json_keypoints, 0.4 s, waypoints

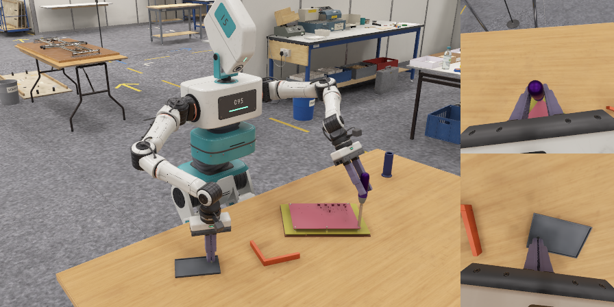R 486 -410 16, -11 5 -99, -44 -90 0, 2. L 709 113 183, 58 4 -81, 9 -100 1, 32. Base. Camera 1537 -1152 925, -72 57 -38, 63 78 -2
{"right": {"points": [499.5, -416.8, 135.5, 491.0, -400.6, 16.4, 481.2, -420.4, 16.5]}, "left": {"points": [638.8, 107.4, 280.4, 711.1, 86.9, 183.4, 706.4, 138.3, 182.7]}, "base": [0.0, 0.0, 0.000]}

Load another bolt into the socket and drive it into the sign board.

{"right": {"points": [499.4, -417.0, 135.2, 490.4, -401.7, 16.1, 481.6, -419.6, 16.1]}, "left": {"points": [639.5, 105.1, 280.6, 710.5, 101.0, 183.5, 708.7, 121.2, 183.4]}}
